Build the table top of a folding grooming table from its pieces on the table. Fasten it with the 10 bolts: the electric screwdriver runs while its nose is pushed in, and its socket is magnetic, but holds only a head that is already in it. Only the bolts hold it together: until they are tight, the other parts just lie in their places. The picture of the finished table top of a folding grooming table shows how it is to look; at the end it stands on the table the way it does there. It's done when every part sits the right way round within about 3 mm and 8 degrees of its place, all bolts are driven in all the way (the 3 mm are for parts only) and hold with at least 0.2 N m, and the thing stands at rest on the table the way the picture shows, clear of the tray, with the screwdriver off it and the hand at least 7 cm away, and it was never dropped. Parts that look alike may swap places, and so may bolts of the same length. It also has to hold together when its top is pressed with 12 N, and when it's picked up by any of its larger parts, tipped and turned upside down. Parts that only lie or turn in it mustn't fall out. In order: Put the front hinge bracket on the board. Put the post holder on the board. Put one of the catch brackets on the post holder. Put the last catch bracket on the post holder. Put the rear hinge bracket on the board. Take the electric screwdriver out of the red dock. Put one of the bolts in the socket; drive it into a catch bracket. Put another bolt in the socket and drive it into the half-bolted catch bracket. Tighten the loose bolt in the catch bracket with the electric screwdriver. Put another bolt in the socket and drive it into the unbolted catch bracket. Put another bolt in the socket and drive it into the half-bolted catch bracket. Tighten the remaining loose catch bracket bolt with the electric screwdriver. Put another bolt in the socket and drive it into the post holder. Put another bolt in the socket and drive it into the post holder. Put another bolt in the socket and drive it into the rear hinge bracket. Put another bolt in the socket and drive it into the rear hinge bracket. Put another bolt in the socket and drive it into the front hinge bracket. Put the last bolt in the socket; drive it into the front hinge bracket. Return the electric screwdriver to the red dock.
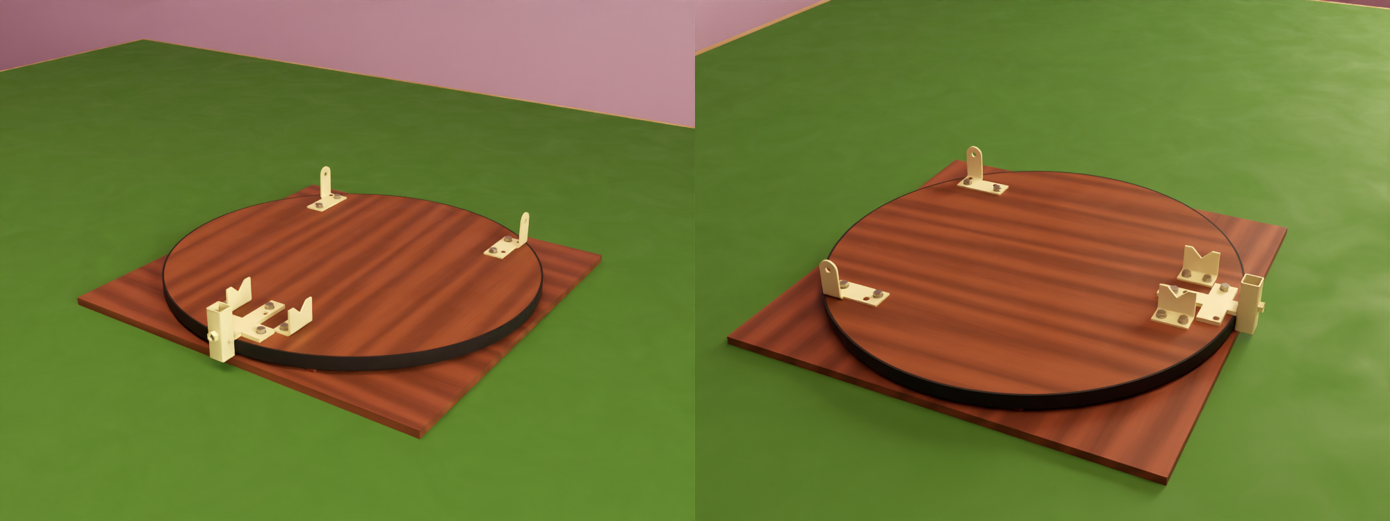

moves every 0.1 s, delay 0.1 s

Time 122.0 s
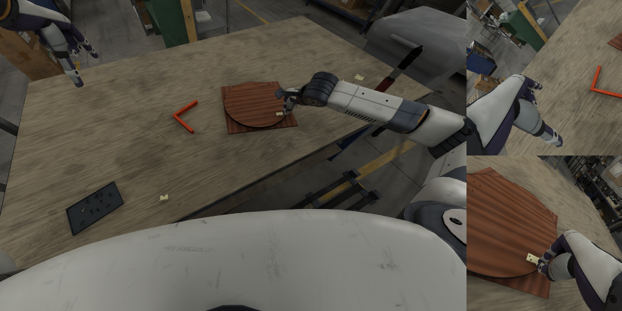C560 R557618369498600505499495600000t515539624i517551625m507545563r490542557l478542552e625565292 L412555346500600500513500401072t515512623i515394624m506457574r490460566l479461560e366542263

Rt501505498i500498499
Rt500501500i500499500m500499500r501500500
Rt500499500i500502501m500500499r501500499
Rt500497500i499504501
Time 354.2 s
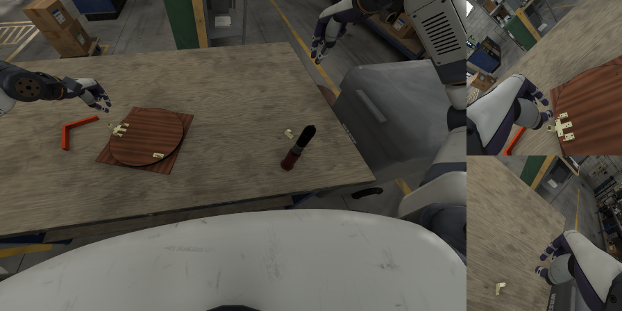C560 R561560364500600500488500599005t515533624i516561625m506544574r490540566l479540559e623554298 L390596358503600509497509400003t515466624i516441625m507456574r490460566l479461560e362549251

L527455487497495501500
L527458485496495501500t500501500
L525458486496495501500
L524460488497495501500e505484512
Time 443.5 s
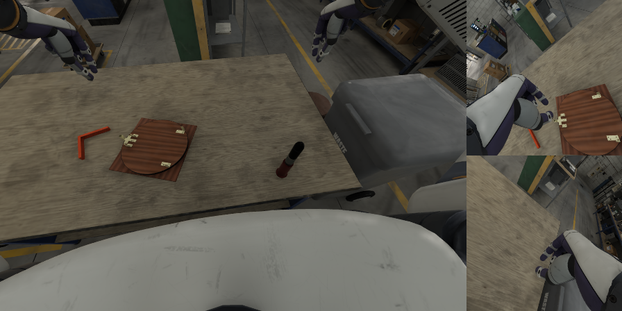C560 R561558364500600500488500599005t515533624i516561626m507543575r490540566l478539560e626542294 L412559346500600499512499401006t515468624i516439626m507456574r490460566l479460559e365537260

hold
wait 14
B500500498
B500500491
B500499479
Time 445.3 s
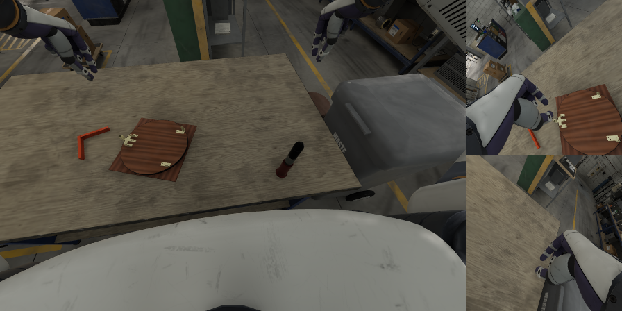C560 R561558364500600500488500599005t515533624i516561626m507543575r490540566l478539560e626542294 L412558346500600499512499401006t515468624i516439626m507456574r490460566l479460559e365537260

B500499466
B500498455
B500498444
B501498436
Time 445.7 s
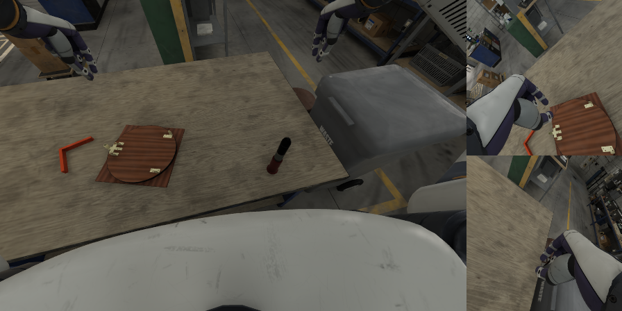C560 R561558364500600500488500599005t515533624i516561626m507543575r490540566l478539560e624542296 L412558346500600499512499401006t515468624i516439626m507456574r490460566l479460559e365537257

B501498429
B500497424
B501497424
B501497424
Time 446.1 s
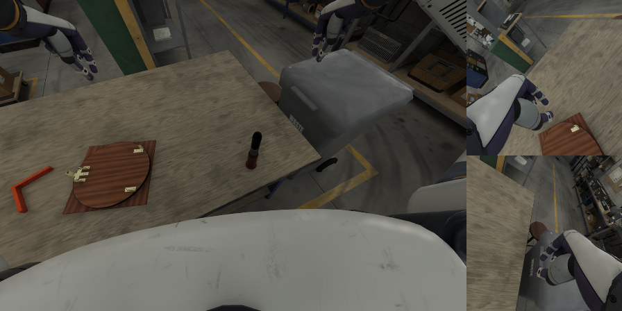C560 R561558364500600500488500599005t515533624i516561626m507543575r490540566l478539560e624542297 L412558346500600499512499401006t515468624i516439626m507456574r490460566l479460559e364537256

B501497425
B501498429
B501498436
B501498443
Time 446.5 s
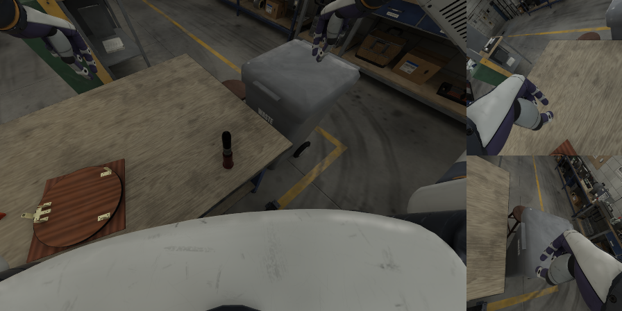C560 R561558364499600500488500599005t515533624i516561626m507543575r490540566l478539560e624542296 L412558346500600499512499401006t515468624i516439626m507456574r490460566l479460559e364537256

B501498454
B501499465
B501500476
B500500489
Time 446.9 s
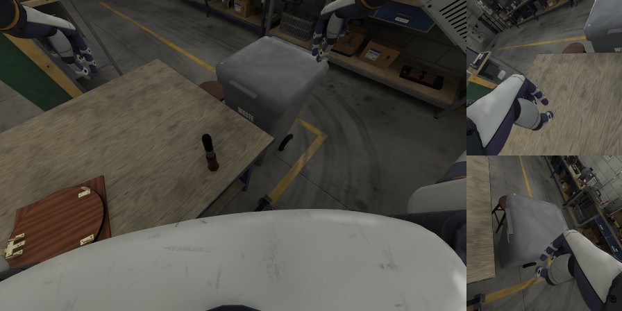C560 R561558364499600500488500599005t515533624i516561626m507543575r490540566l478539560e625542295 L412558346500600499512499401006t515468624i516439626m507456574r490460566l479460559e365537259

hold
hold
hold
hold
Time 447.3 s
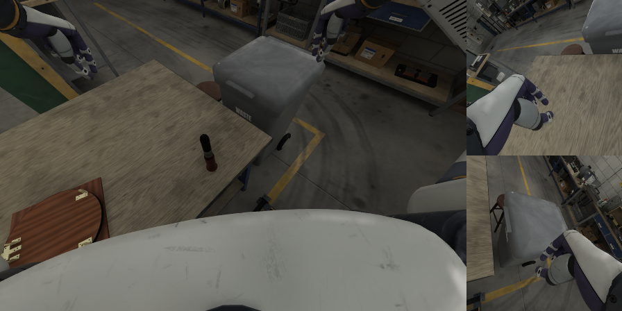C560 R561558364500600500488500599005t515533624i516561626m507543575r490540566l478539560e626542294 L412558346500600499512499401006t515468624i516439626m507456574r490460566l479460559e366537260

hold
hold
hold
hold
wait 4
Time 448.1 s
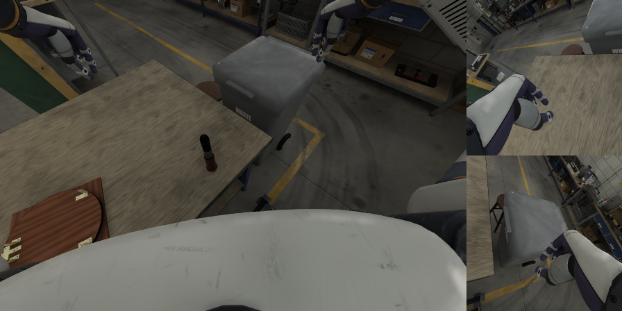C560 R561558364500600500488500599005t515533624i516561626m507543575r490540566l478539560e626542294 L412558346500600499512499401006t515468624i516439626m507456574r490460566l479460559e365537260

Rt501500500i500502500
Rt517506499i500511501m499500505r500500502
Rt540523490i500542497m498515535r500500519l501499508
Rt547541475i503564485m496561550r496530549l496509531
Rt531552461i508561475m498603522r493582543l486547543
Rt503550458i507535480m500588494r493600509l479578519
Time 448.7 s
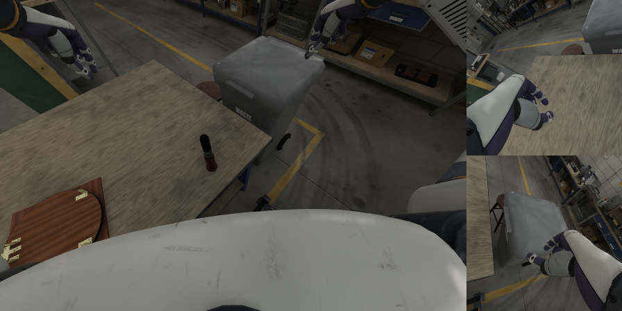C560 R561558364500600500488500599013t555553616i516602623m504561613r489542591l480539572e626542294 L412558346500600499512499401006t515468624i516439626m507456574r490460566l479460559e365537260

Rt490532473i508515488r496573480l485570494
Rt490515488i505508492m501511490r499530480l496538481
Rt494505497i503506494m500507493l501509493
Rt497502500m500505494r500502498l501504495
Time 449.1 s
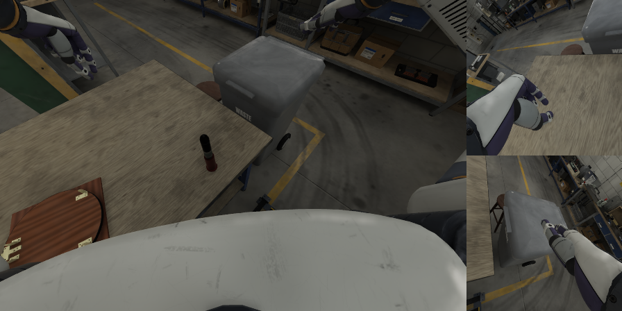C560 R561558364500600500488500599027t559602575i526639601m504648608r482643599l459619590e626542294 L412558346500600499512499401006t515468624i516439626m507456574r490460566l479460559e365537260

Ri500502498
Rt501499501
Rt500500499
Rt499500500
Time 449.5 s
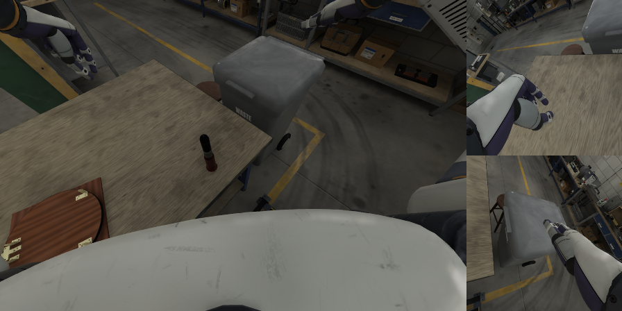C560 R561558364500600500488500599030t556604575i527643597m504653602r482645598l460622585e626542294 L412558346500600499512499401006t515468624i516439626m507456574r490460566l479460559e365537260

R496502499499499502500
R485506496496496508500
R473510493492494514500
R464513491490491519500
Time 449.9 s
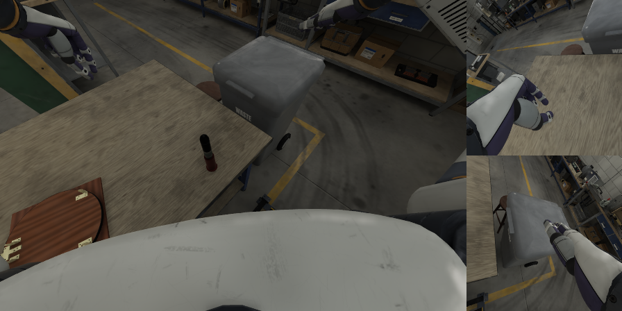C560 R559559363495600497486502599030t555604575i527643597m504653602r482645598l460623585e626543294 L412558346500600499512499401006t515468624i516439626m507456574r490460566l479460559e365537260

R459517490488490523500
R458518489487489525500
R458518489487489525500
R456519488487489525500
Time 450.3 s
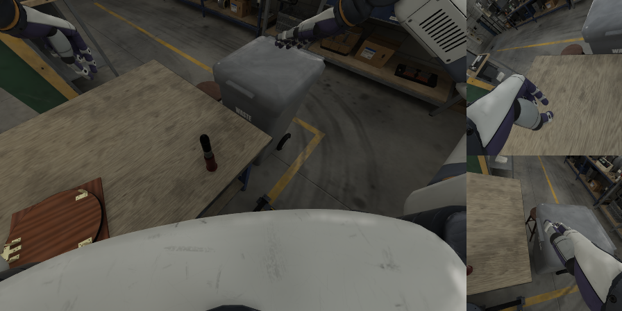C560 R544564359472594482473510596030t555604575i527643597m504653602r482645598l460623585e625549296 L412558346500600499512499401006t515468624i516439626m507456574r490460566l479460559e365537260

R455520488487489524500e492522508
R453522489487489525500
R453522490487489525500
R454522490486489525500
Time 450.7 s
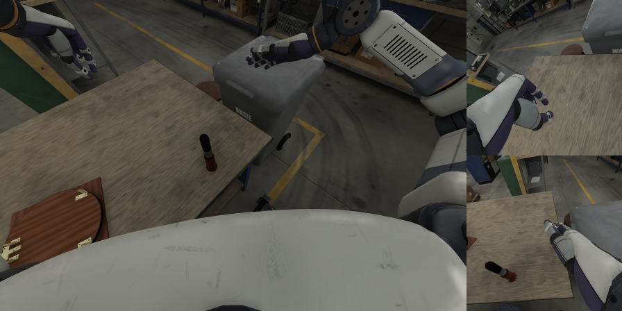C560 R522572353445571457451514586030t555604575i527643597m504653602r482645598l460623585e621557299 L412558346500600499512499401006t515468624i516439626m507456574r490460566l479460559e365537260

R454521490486489524500
R455521490487490524500
R454522489487490524500e464547509
R453523488487490525500
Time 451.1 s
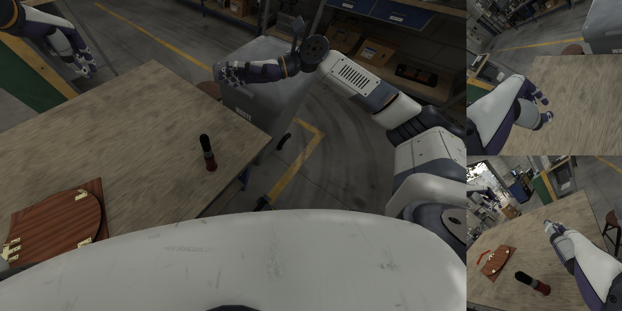C560 R503579348434540437434509575030t555604575i527643597m504653602r482645598l460623585e610574305 L412558346500600499512499401006t515468624i516439626m507456574r490460566l479460559e365537260

R453523487487490524500
R455524485487490523500
R459524481489491520500
R471525475493494513500e469532488
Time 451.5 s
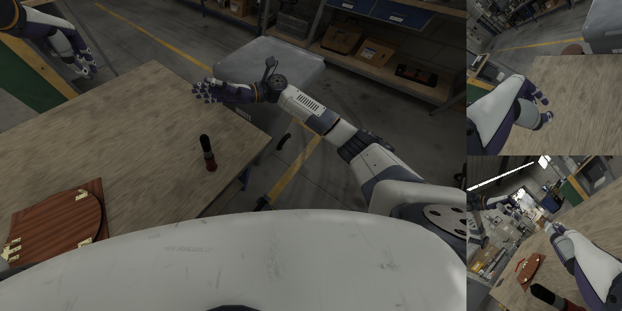C560 R484588342437504423423497563030t555604575i527643597m504653602r482645598l460623585e591596306 L412558346500600499512499401006t515468624i516439626m507456574r490460566l479460559e365537260

R482525471496497507500
R491524472
R496520476500500501500
R498516481
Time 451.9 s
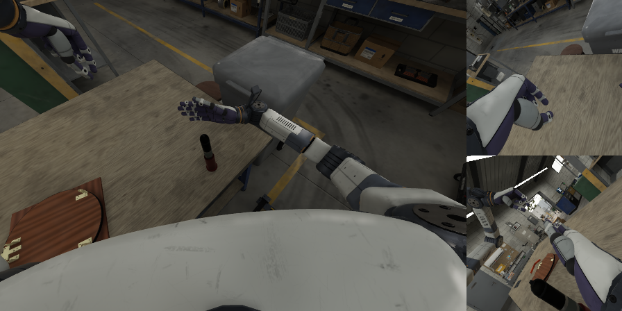C560 R475597332442490419420491559030t555604575i527643597m504653602r482645598l460623585e582607300 L412558346500600499512499401006t515468624i516439626m507456574r490460566l479460559e365537260

R498511487
R499505494
R500502498
hold
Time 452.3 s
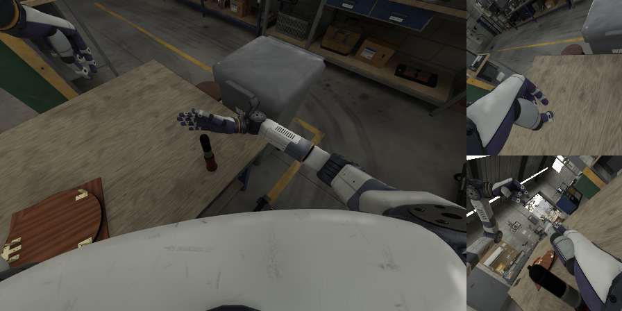C560 R474602326442491419420490559030t555604575i527643597m504653602r482645598l460623585e583610297 L412558346500600499512499401006t515468624i516439626m507456574r490460566l479460559e365537260

hold
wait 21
R501500496
R503501486
R506502477e515501489
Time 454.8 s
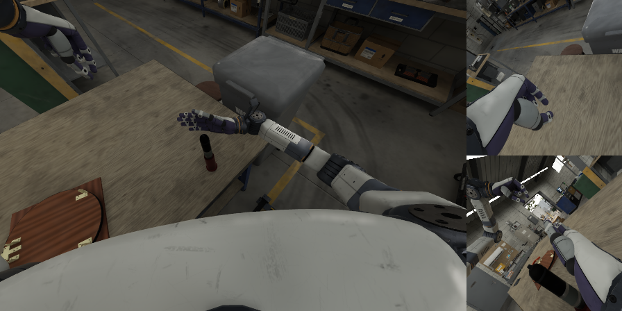C560 R474602326442491419420490559030t555604575i527643597m504653602r482645598l460623585e583610296 L412558346500600499512499401006t515468624i516439626m507456574r490460566l479460559e365537260

R508501473
R507501474
R506501479
R504500484
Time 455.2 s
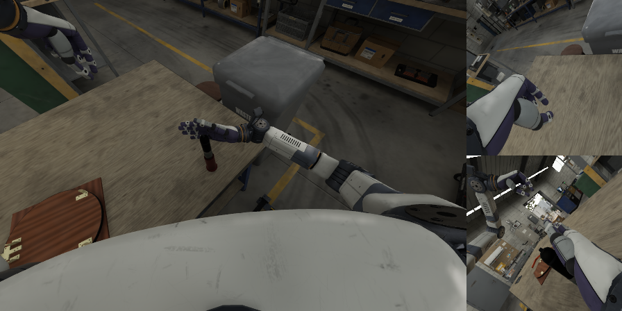C560 R476603317441491419420490559030t555604575i527643597m504653602r482645598l460623585e590611291 L412558346500600499512499401006t515468624i516439626m507456574r490460566l479460559e365537260

R502499492
hold
hold
hold
hold
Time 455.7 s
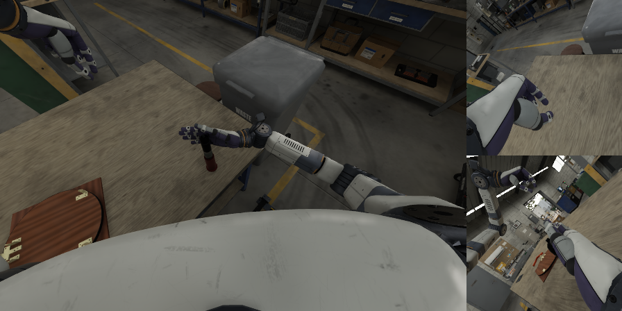C560 R478603311441491419420490559030t555604575i527643597m504653602r482645598l460623585e592612288 L412559346500600499512499401006t515468624i516439626m507456574r490460566l479460559e365537260

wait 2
Rt501500500i500494506m500498502
Rt504498501i498475515m500484512r501493507l500498502
Rt507496502i497454513m501459518r503471516l502486511
Rt505495504i497450502m501446508r504449513l505467513
Rt504496503i499464493m500453496r503447500l507456505
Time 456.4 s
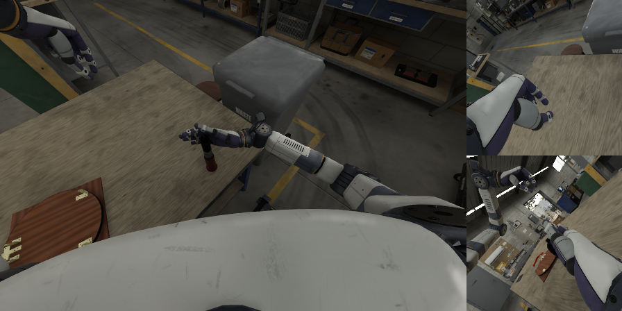C560 R478603311442491419420490559008t559602576i524616612m504633615r483634607l461618589e592612289 L412558346500600499512499401006t515468624i516439626m507456574r490460566l479460559e365537260

Rt503497501m500473493r502467494l505464496
Rt503498500m500489496l502481494
Rt502497501r500495497l501493496
Rl501497498
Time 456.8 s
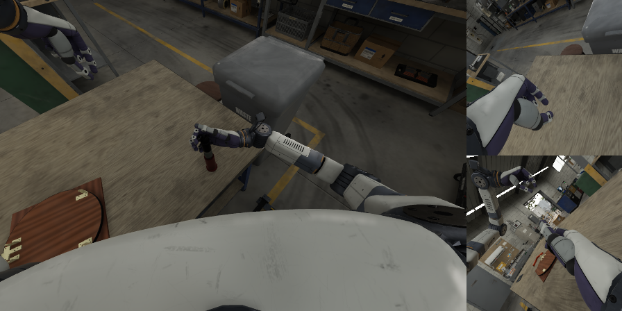C560 R478603311442491419420490559000t563598578i523580605m505585612r487581608l468571593e592612289 L412558346500600499512499401006t515468624i516439626m507456574r490460566l479460559e365537260

hold
Ri499491495m500489495r501489495l501491495
Ri499487493m500485492r501486492l501489493
Ri499488492m500486492r501487492l499501501
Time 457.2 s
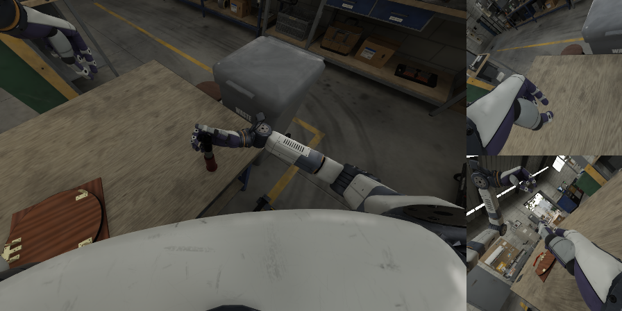C560 R478603311442491419420490559000t564595579i523578604m505582610r487576604l469567590e592612289 L412558346500600499512499401006t515468624i516439626m507456574r490460566l479460559e365537260

Ri500489491m500488490r500489491
Ri500491491m500490490r500490490l499505503
R500500500i500492490m500491489r500492489
R498500499i500500501m500493489r500494489
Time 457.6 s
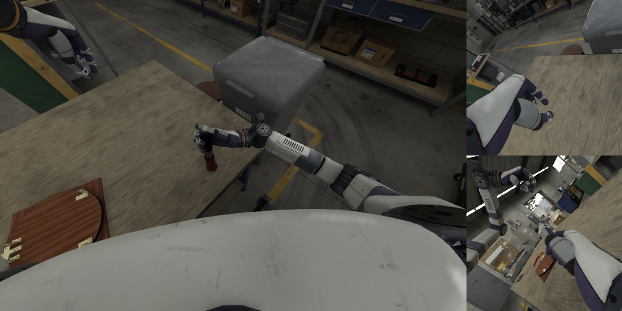C560 R478603311442490419420490559000t564595579i523562592m505563597r487558592l468567591e592612289 L412558346500600499512499401006t515468624i516439626m507456574r490460566l479460559e365537260

R497500499m500493489r500501501
R497500499i500501501m500494491r500501501l500498498
R497500499t499501500i500499498m500499499r500499499l501495496
R497500499t498501500i500498498m500499498r500499498
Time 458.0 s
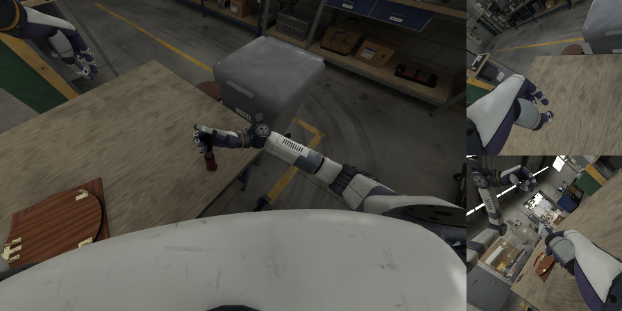C560 R476603311442491419420490559000t564595579i523561592m505555585r488556588l468567590e591612289 L412559346500600499512499401006t515468624i516439626m507456574r490460566l479460559e365537260

R498500499t496502500i500497497m500499497r500498497l501496498
Ri500497496r500498497l500496498
Rt498501500i500497496m500498496r500498496l500496497
Rt501500500i500497496r500498496l501496497
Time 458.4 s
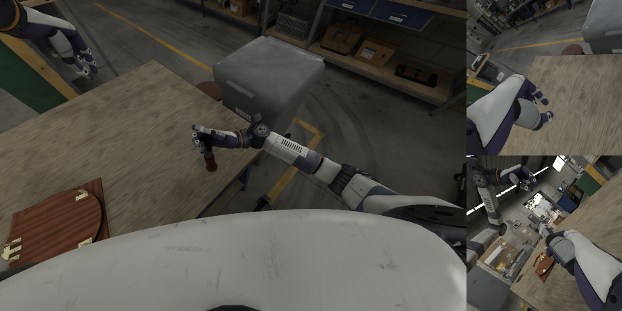C560 R476603311441491419420490559000t562597579i523558588m505553584r488553584l469562586e591612289 L412559346500600499512499401006t515468624i516439626m507456574r490460566l479460559e365537260

Rt502499501i500498496m500498496r500498497
Ri500498496m500498496r500498497
Ri500498496r500498497l500498499
Rm500498496r500498497
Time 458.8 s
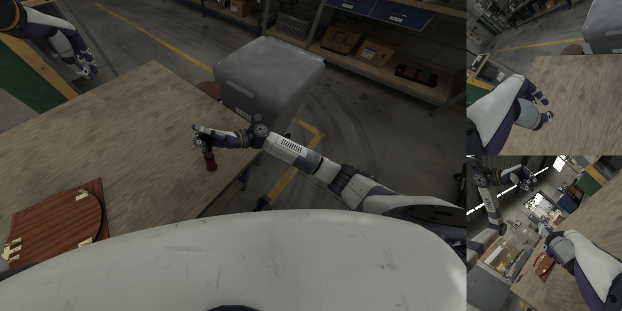C560 R475603310442491419420490559000t566595580i523555584m505551582r488551582l470558584e591612289 L412559346500600499512499401006t515468624i516439626m507456574r490460566l479460559e365537260

Ri500498496r500498497l500498499
Rm500499496l500498499
Rt498501500i500498496m500499496r500499497
R501499500m500499496r500499497l500498499
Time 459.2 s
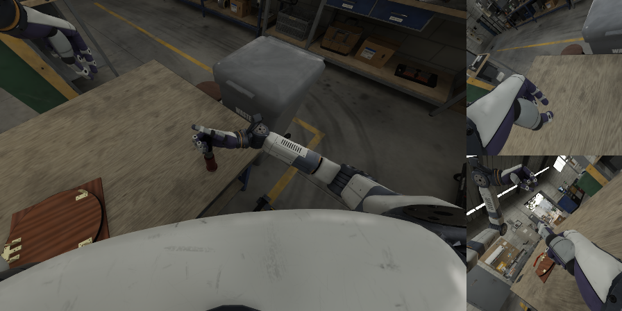C560 R475603310442491419420490559000t566595580i522553582m505549580r488549580l470557583e590612289 L412559346500600499512499401006t515468624i516439626m507456574r490460566l479460559e366537260

R501497500i500498496m500499496r500499497
R502494499m500499496r500499497l501499499
R502490499i500498496m500499496r500499497l501499499
R502484499m500499496r500499497
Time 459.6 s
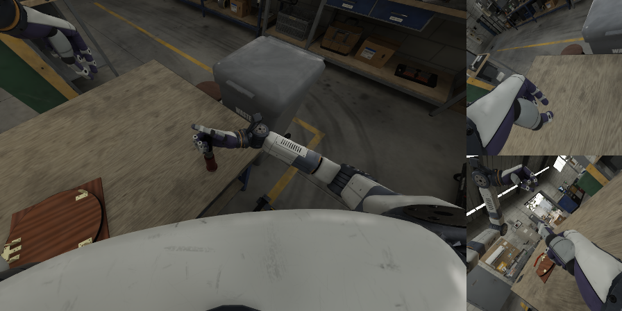C560 R475602310442490419420490559000t566595579i522551581m505547579r488547579l470556582e591612289 L412559346500600499512499401006t515468624i516439626m507456574r490460566l479460559e366537260

R501476500m500499496r500499497l500498499e507489510
R500468500i500499496m500499496r500499497
R499462501i500499496m500499496r500499497l500499499
R499458500i500499496m500499496r500499497l500499499
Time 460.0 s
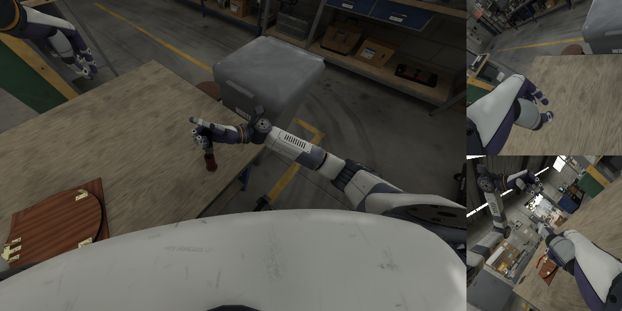C560 R476593310442490419420490559000t566595579i522549580m505545577r488545577l470555581e593609292 L412558346500600499512499401006t515468624i516439626m507456574r490460566l479460559e365537260

R499456500i500499496m500499495r500499497l500499499e505480518
R500458499i500499496r500499497l500499499
R501464500i500499496r500499496l500499499
R501471499i500499496m500499495l500499499
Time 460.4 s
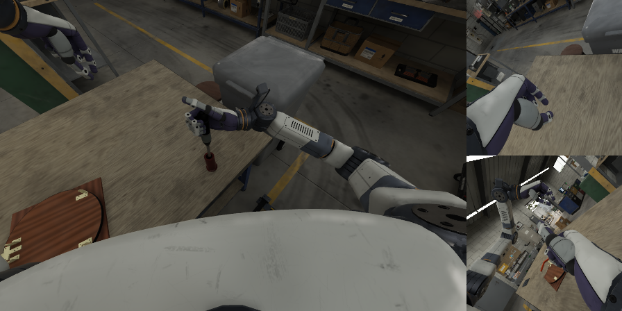C560 R475576310442490419420491559000t566595579i522548579m505544576r488543576l470554580e595601299 L412558346500600499512499401006t515468624i516439626m507456574r490460566l479460559e365537260

R500478500i500499496r500499496l500499499
R500486500i500499496l500499499
Ri500499496m500500495l500499499
R500498500m500500495r500499496l500499498
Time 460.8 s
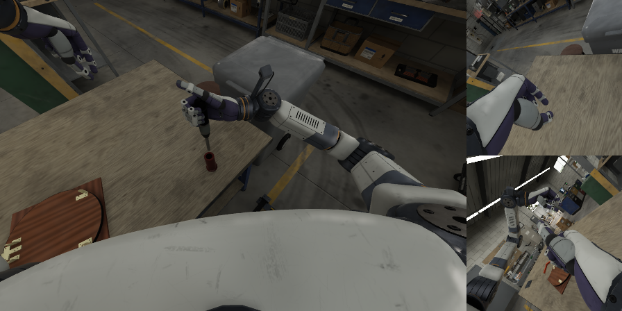C560 R475567310442490419420491559000t566595579i522547578m505542575r488542574l470553579e595597302 L412559346500600499512499401006t515468624i516439626m507456574r490460566l479460559e365537260

Ri500499496
Rm500500495
Ri500499496r500500496l501499498
Rm500500495
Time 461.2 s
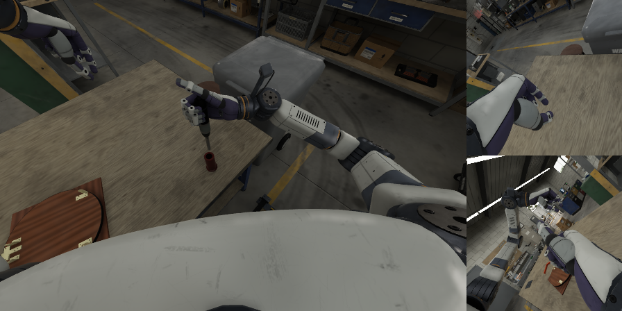C560 R475566310442490419420491559000t566595579i522545577m505541573r489540573l470552577e595597302 L412559346500600499512499401006t515468624i516439626m507456574r490460566l479460559e365537260

Ri500499496r500500496
Rm500500495r500500496l500499498
Ri500499495r500500496
Rm500500495r500500496
